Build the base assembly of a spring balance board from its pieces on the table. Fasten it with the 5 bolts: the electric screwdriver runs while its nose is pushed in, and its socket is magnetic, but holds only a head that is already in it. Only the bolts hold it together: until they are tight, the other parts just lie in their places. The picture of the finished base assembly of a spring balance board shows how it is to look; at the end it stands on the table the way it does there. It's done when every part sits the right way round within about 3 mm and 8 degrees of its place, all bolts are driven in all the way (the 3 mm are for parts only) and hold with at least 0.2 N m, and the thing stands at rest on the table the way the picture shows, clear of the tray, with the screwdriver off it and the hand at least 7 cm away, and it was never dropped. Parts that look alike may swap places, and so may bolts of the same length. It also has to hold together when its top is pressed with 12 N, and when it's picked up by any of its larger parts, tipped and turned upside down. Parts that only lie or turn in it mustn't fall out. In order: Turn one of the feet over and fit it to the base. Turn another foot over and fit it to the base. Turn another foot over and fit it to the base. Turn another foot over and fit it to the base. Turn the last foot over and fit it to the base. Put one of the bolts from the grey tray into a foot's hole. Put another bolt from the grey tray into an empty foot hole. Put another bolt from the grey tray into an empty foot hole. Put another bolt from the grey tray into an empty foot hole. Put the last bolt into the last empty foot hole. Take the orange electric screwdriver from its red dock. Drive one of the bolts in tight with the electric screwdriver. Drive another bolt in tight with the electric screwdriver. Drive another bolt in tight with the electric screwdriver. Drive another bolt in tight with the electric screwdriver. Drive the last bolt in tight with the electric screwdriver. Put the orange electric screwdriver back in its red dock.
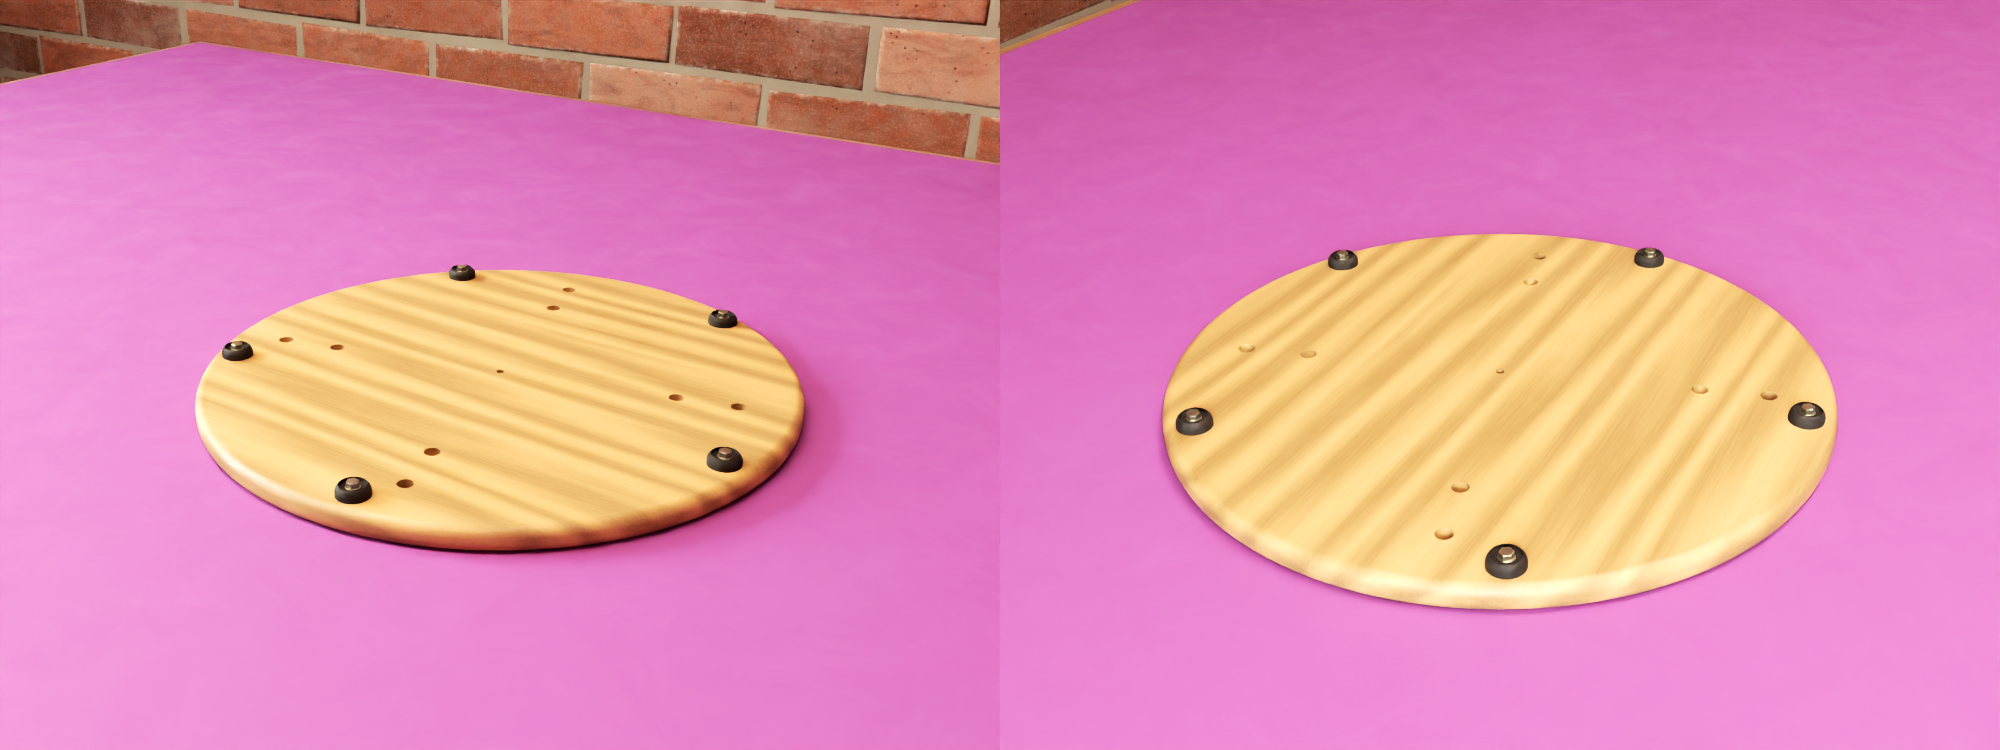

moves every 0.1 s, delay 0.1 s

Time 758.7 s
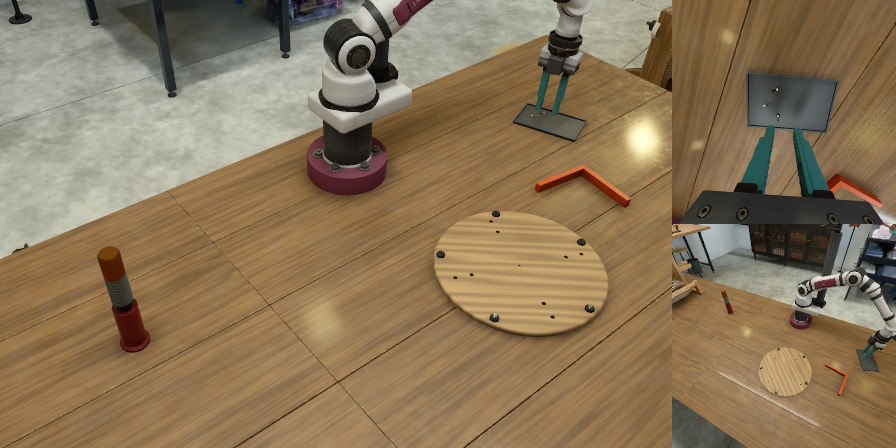C542 R623707577495600492584500446026

R500514512
R500508505500499500500
R500503502
R500502501
hold
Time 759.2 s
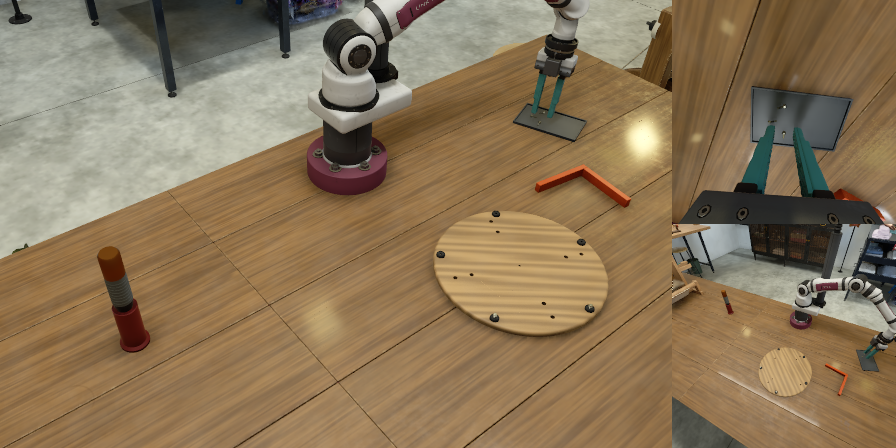C542 R623711580494599490585500448026

hold
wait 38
R500500500500500500484
R500500499
hold
R500500499
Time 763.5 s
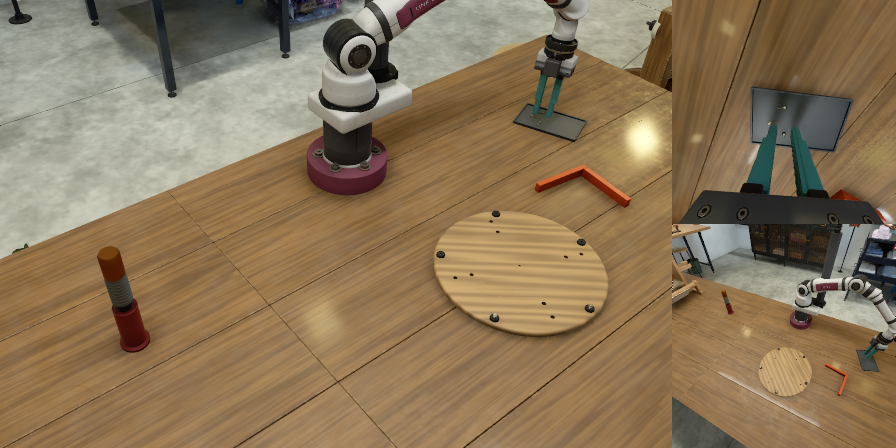C542 R623711580494599490585500448012

R500501498
R499503497
R499504497
R499504498
R499505499
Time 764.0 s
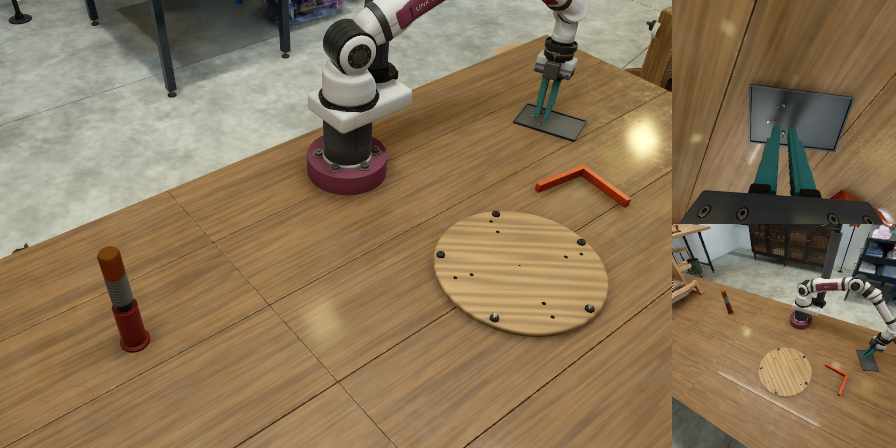C542 R623712579495599490585500448010

R500505499
R500505500
R500504501
R500503501
R500502500
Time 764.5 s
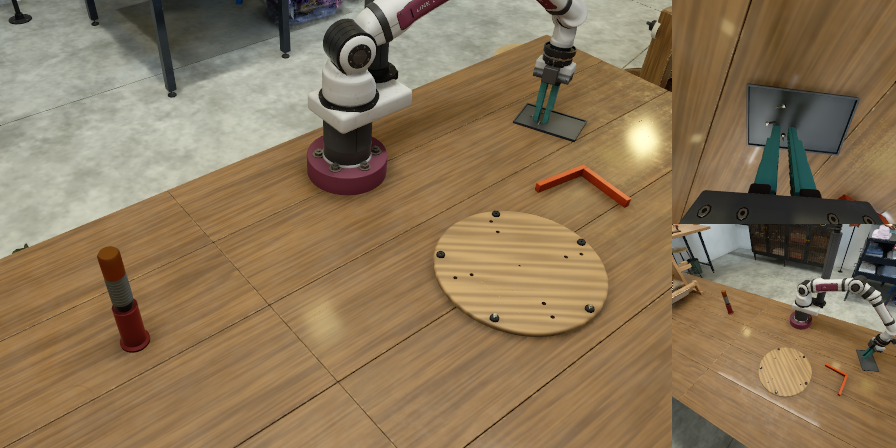C542 R623714579494599490585500448010

R500501500
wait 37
R500501500500500500497
hold
hold
hold
